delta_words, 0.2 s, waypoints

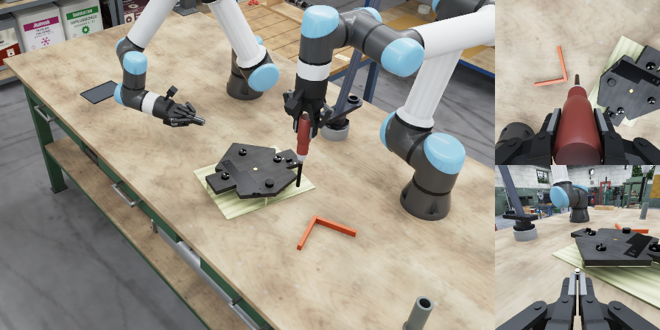R -127 964 1374, 94 13 -33, -33 3 -94, 2. L 174 715 1007, 0 100 -1, -81 1 59, 36. Camera 1063, 3 64 77, 100 -4 0

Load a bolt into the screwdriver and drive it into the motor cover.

R right 10 down 1 near 8 tipnear 2 ccw 1 tipright 2 close 2 L left 33 down 1 away 41 tipaway 1 cw 4 close 36
